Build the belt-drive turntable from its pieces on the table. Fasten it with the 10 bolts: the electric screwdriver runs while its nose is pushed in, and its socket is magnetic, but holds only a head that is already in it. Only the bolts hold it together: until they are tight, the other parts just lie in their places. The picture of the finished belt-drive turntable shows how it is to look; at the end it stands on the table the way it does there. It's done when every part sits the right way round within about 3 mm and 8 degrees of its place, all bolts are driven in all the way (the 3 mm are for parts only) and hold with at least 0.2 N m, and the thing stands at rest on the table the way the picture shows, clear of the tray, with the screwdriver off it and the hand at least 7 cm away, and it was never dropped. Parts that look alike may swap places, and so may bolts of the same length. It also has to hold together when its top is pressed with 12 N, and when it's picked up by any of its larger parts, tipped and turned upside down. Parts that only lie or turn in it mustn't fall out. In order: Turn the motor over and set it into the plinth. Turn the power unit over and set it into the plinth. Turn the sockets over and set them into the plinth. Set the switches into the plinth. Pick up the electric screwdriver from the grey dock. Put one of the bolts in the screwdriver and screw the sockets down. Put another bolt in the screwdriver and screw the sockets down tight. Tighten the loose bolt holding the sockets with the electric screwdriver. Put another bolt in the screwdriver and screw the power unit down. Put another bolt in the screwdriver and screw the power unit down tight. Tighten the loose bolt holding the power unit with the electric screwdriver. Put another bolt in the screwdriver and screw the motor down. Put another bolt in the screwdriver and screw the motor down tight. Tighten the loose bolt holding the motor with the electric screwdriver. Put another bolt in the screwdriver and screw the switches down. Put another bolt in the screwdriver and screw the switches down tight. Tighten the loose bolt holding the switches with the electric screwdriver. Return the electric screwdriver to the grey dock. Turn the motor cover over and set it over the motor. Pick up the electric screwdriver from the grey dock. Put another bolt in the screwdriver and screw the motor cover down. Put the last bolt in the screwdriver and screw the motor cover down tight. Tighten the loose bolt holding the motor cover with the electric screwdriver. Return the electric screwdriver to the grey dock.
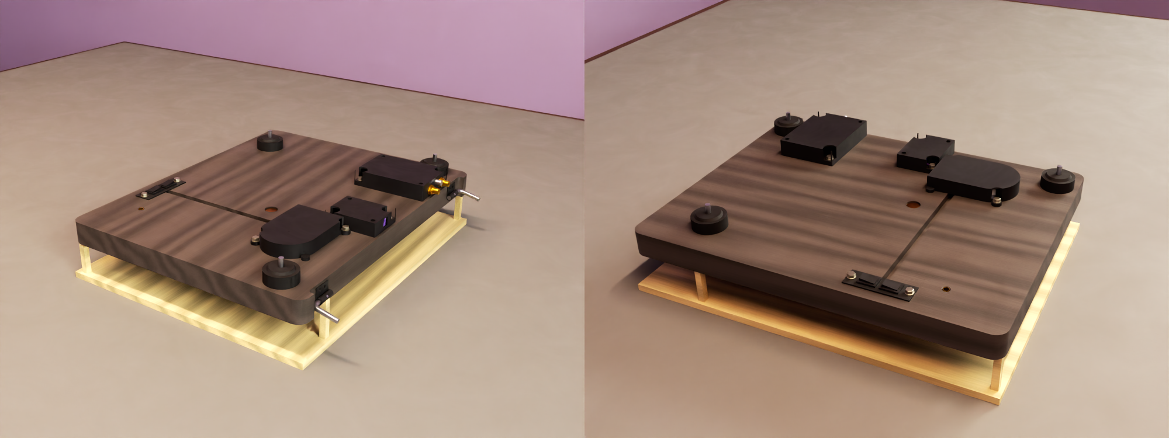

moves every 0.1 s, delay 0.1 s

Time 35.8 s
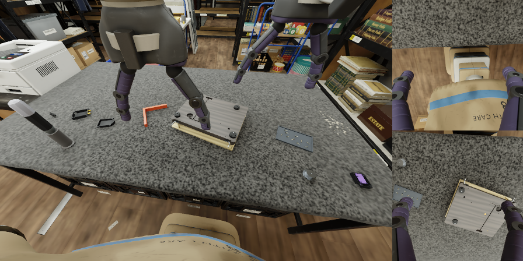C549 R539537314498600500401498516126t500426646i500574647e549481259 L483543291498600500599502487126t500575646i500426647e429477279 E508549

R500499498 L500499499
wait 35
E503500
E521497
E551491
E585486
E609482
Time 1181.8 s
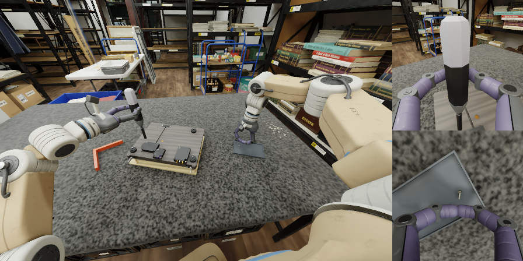C539 R557623370490599496432496573000t500493629i500505630e584538328 L439566361545511589589496455025t500521645i500479646e419586254 E472539

hold
hold
hold
hold
hold
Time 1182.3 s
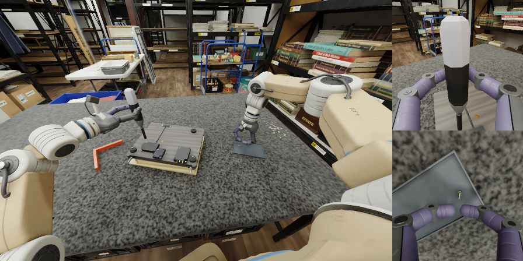C539 R557623370490599496432496573005t500488630i500510631e584538328 L439566361545511589589496455025t500521645i500479646e419586254 E472539

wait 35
Lt500469484
hold
hold
hold
hold
hold
hold
hold
R497498497500508500500e498496500
R494498495500519500500e500494499 Le498499502
R495497495500516500500
R497498496500507500500
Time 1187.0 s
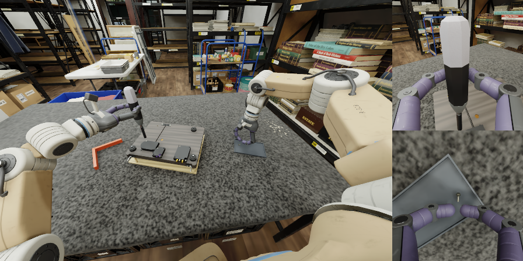C539 R556621369490599497443496582006t500488630i500511631e585535327 L440565361545511589589496455025t500520645i500479646e419586255 E472539

hold
hold
hold
hold
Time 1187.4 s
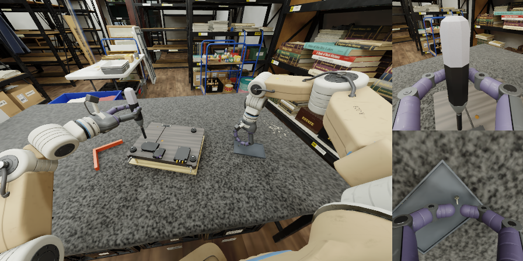C539 R555622369489599498448496585006t500488630i500511631e586536327 L439565361545511589589496455025t500520645i500479646e419586255 E472539

hold
hold
hold
hold
R500498498
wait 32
R500501498500501500500
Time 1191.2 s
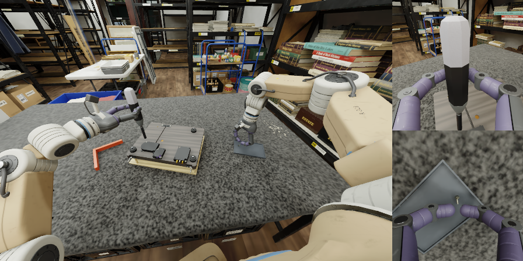C539 R555622369489599498448496585006t500488630i500511631e586536327 L439565361545511589589496455025t500520645i500479646e419586255 E472539

R500507498500502500500
R500510498501502500500
R500508498
R500505498
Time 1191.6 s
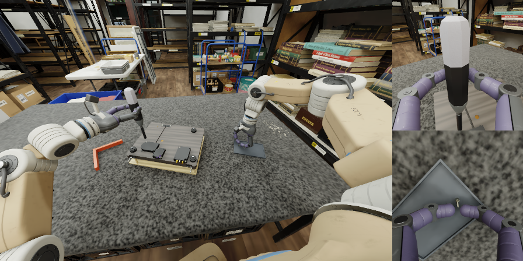C539 R555626369489599498450496586006t500488630i500511631e586538327 L439565361545511589589496455025t500520645i500479646e419586255 E472539

hold
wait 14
R499499499
Rt500505501i500495500
R499499498t500505500
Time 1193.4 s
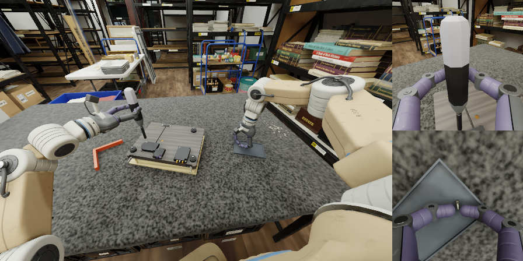C539 R555627369489599499450496586005t500489630i500511631e586538328 L439565361545511589589496455025t500520645i500479646e419586255 E472539

Rt500505500i500495500
Rt500500499i500498499
Rt500501499i500496498
hold
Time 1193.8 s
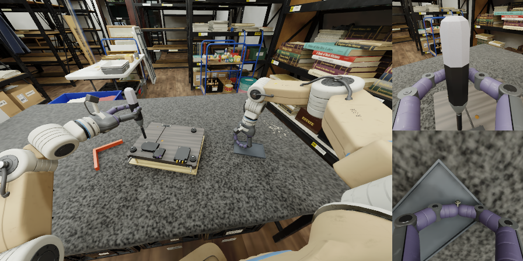C539 R555627369489599499450496586000t500493630i500507631e586538328 L439565361545511589589496455025t500520645i500479646e419586255 E472539

Rt500502499
hold
hold
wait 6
Re496519502
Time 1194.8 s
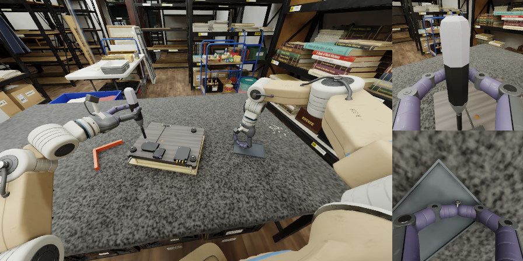C539 R555627369489599499450496586000t500493630i500507630e586539328 L439565361545511589589496455025t500520645i500479646e419586255 E472539

hold
R502498497499501500500
R500493498
R499487499e496491501
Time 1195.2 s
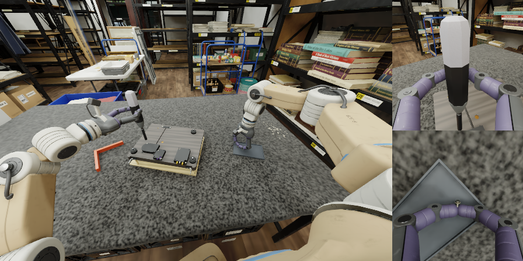C539 R555629369489599498450496587000t500493630i500506630e585545328 L439568362545511589589496455025t500520645i500479646e419587254 E472539

R499483499
R499487498
hold
hold
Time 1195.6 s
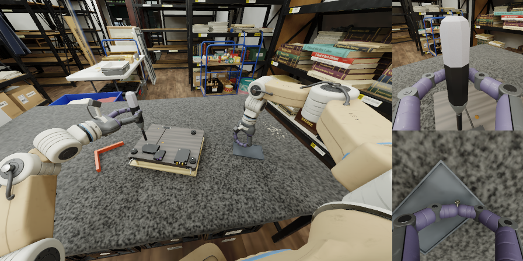C539 R555626369489599498450496587000t500493630i500506630e586543328 L439569362545511589589496455025t500520645i500479646e419588254 E472539

R500498498
hold
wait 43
R499495498 L499493498
R499490498500499500500 L499487498
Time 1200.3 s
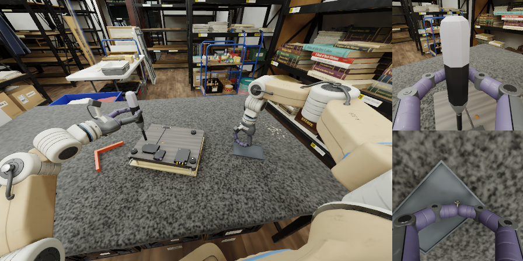C539 R555625369489599498450496587000t500493630i500506630e586543328 L439569362545511589589496455025t500520645i500479646e419588254 E472539

R494486498502493500500e494490502 L494484496499500497500
R488486498504484499500e493485502 L488485494497500492500e492490505
R483488497505476499500e490482502 L481491492494500487500
R480487497505471499500e489481502 L474499491491500482500
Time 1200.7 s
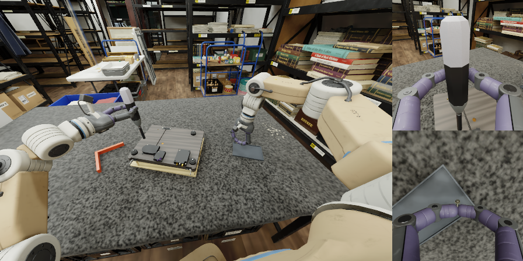C539 R551622369490600500437494577000t500493630i500506630e585539328 L436564361546510588589487456025t500520645i500479646e417585255 E472539

R477484497506469500500 L472497490491500480500
R478486496507467499500e489486501 L472501489490500479500
R477486497507466499500 L472499490491499479500
R477486496507466499500 L472501490491499479500
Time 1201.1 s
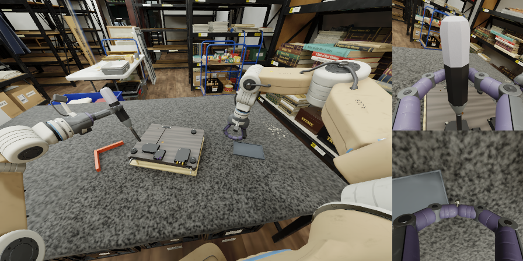C539 R544615369490599504411489544000t500493630i500506630e582530328 L426563357548509587582459460025t500520645i500479646e411582255 E472539

R476487496507466498500 L473502490490500480500
R475486495507465497500 L474502490490500480500i500543475
R475486494507466497500 L484504491493500485500t500470485
R475487494508465498500 L499507491497499493500
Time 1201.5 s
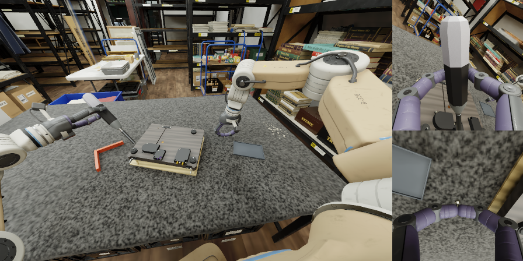C539 R532609369490599510402492484000t500493630i500506630e578526328 L413565353550507586562428470025t500520645i500478646e405580254 E472539

R474487494508464497500e485488500 L506507493
R474488493508464496500 L504502497500500500500
R472488493509463496500
R472489492510463495500 L500498498
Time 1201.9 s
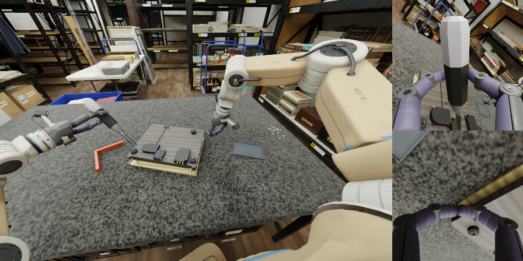C539 R520605368488598516425502434000t500493630i500506630e572521328 L414568352550507586560425471025t500520645i500478646e406583253 E472539

R473489492510464495500
R472489491511463495500
R472491490511463495500 L500498498500500499500
R471492490511462494500
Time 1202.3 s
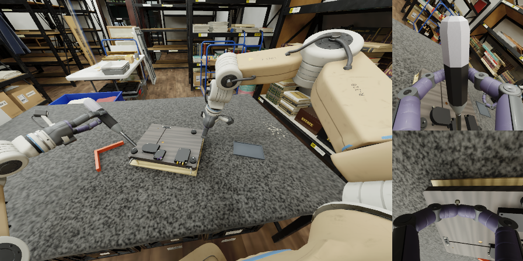C539 R509601367485596523465517408000t500493630i500506630e567517328 L414568352550507586560425471025t500520645i500478646e406583253 E472539

R471492490512463493500
R472492489513463493500
R473493488513464493500
R472494487514464493500e483492497 L501497498
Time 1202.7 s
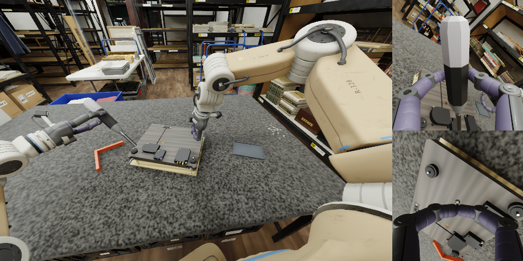C539 R494597363479593531530536412000t500493630i500506630e560514327 L414568352550507586559425471025t500520645i500478646e406583253 E472539

R472495487514464493500
R472496486515463493500
R474497485515464493500
R474497485516465493500
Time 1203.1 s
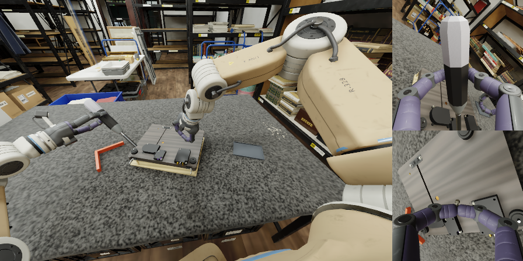C539 R480596357471588537575545451000t500493630i500506630e553512326 L414569352550507586559425471025t500520645i500478646e406583253 E472539

R474498484516465493500e483497495
R474500483517465492500
R475500484518466493500
R474499483518466493500
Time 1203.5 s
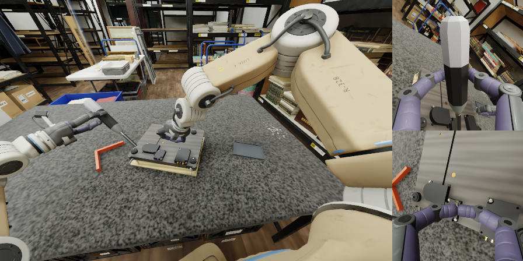C539 R467595350461583540591540508000t500493630i500506630e546509324 L414568352550507586559425471025t500520645i500478646e406583253 E472539

R476500482519467493500
R475500481520466493500
R475501481520466493500e487507500
R476501481521467494500
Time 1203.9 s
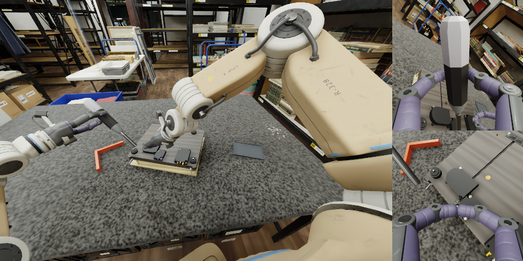C539 R455596342449576540576519562000t500493630i500506630e539509322 L414568352550507586559425471025t500520645i500478646e406583253 E472539

R477503485518472495500
R479505491513479496500
R483507497508487498500
R486508502
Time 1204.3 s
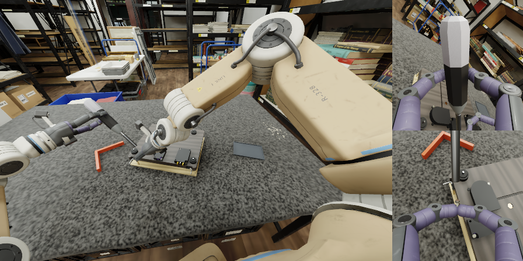C539 R445599337440571537548495587000t500493630i500506630e533512321 L414568352550507586559425471025t500520645i500478646e406583253 E472539

R492504503
R498501501
hold
hold
hold
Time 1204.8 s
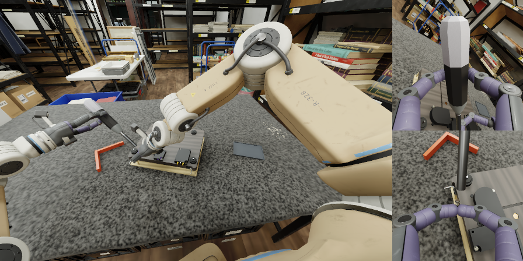C539 R441601337440571536546494588000t500493630i500506630e530515321 L414568352550507586559425471025t500520645i500478646e407583253 E472539

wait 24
Li500544474
hold
hold
hold
hold
hold
hold
hold
hold
hold
hold
R500497500e502506503
R500496501
R499496502e502507504
R498495503
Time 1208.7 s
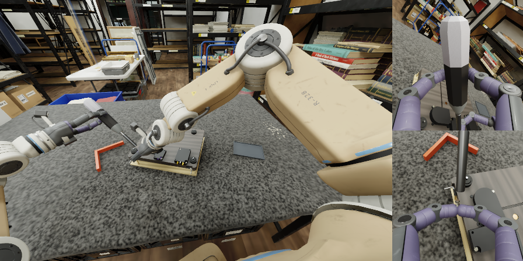C539 R441600338439571536546494588000t500493630i500506630e530516322 L414568352550507586559425471025t500520645i500478646e406583253 E472539

R499496502
R499495501
R499495500
hold
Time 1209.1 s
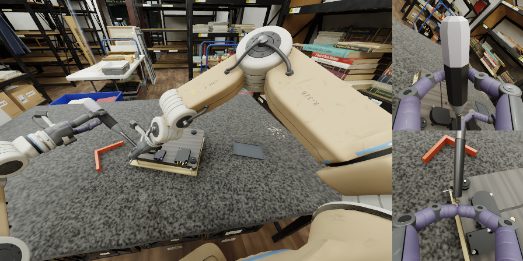C539 R440599339439571536546494588000t500493630i500506630e531517322 L414568352550507586559425471025t500520645i500478646e406583253 E472539

hold
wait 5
Rt500504497i500494496
Rt500507496i500490494 Lt500471486
Rt500507495
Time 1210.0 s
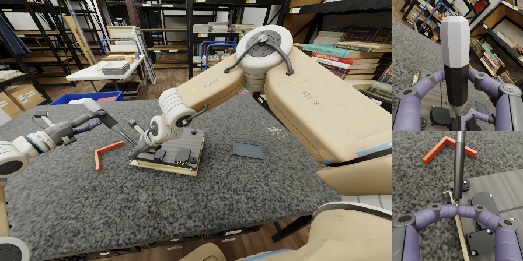C539 R440598339439571536546494588000t500493629i500506630e531516322 L414568352550506586559425471025t500520645i500478646e406583253 E472539

hold
Rt500507495
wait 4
R500498499502501499500
R500497499504503498500
R500497499505505498500
